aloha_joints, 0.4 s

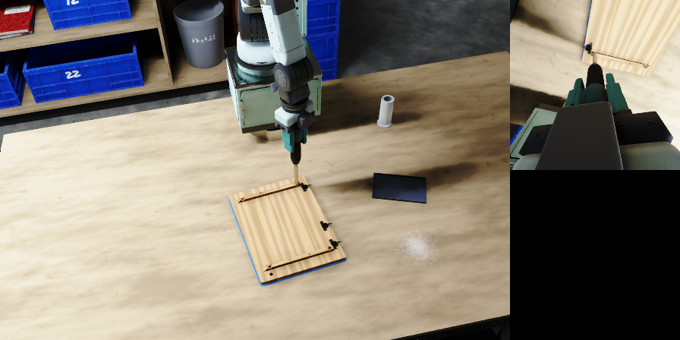R joints 11 23 17 140 -20 19 -7, 309 -5 185, 0 1 -100, 51 -86 0, 35. Camera 1352 -247 1173, -70 9 -71, 18 98 -6
[0.193, 0.403, 0.302, 2.440, -0.347, 0.324, -0.118, 0.38]

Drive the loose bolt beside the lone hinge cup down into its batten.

[0.173, 0.413, 0.282, 2.441, -0.362, 0.316, -0.102, 0.27]
